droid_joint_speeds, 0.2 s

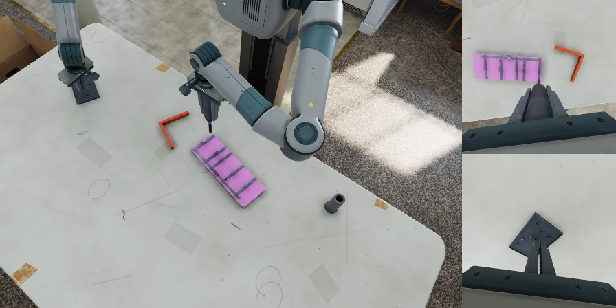R joints 89 53 -125 96 -112 71 -40, 571 -494 41, 2 -37 -93, 100 4 0, 4. L joints 73 29 -81 131 -100 100 -80, 421 87 187, -1 0 -100, -1 -100 0, 37. Torso joints 746. Base. Camera 890 501 1056, -39 -26 -88, -60 80 3

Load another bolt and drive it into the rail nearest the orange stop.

[-0.05, -0.03, 0.03, -0.02, 0.01, 0.00, 0.18, 0.95, 0.07, 0.03, 0.05, -0.13, 0.08, 0.00, -0.15, 1.00, 0.000, 0.000, 0.000, 0.00]
